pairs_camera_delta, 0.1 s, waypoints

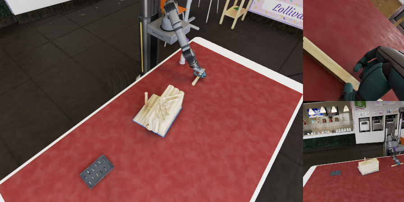R 356 -184 1340, 6 52 85, 83 45 -33, 16, tips 14 20 90, 14 59 92, 6 37 62. Base. Camera 946, 1 -61 -79

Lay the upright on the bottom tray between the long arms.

position x=+0 y=+6 z=+8 rotation rx=+0.1 ry=+0.4 rz=+0.8 grip=+1 thumb thumb_x=+0 thumb_y=+0 thumb_z=+1 index index_x=+0 index_y=+0 index_z=-1 middle middle_x=+0 middle_y=+0 middle_z=+0 | base forward=+0 left=+1 turn_left=+0.0
